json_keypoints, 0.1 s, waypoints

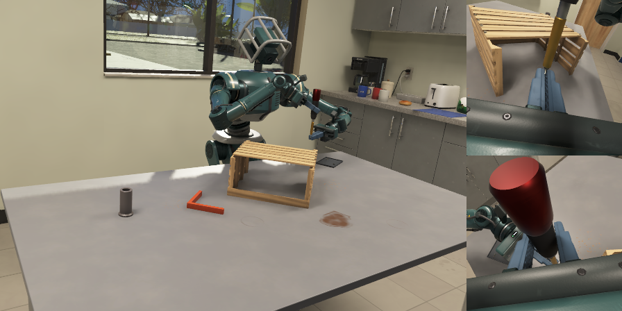R 478 8 301, 54 69 -48, 78 -62 0, 29. L 470 13 173, 14 -97 -19, -99 -14 0, 2. Base. Camera 1801 -1319 589, -79 54 -28, 54 84 8
{"right": {"points": [412.8, -73.9, 359.6, 458.6, 23.7, 301.5, 497.0, -6.8, 301.3]}, "left": {"points": [453.6, 130.1, 195.6, 459.5, 11.8, 173.4, 481.0, 14.9, 173.4]}, "base": [0.0, 0.0, 0.000]}

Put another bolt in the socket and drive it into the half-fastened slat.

{"right": {"points": [415.3, -74.5, 360.5, 470.3, 15.1, 301.8, 486.3, 3.1, 301.8]}, "left": {"points": [457.9, 130.3, 197.8, 461.4, 11.9, 176.3, 481.7, 14.2, 176.3]}, "base": [0.1, 0.3, 0.000]}
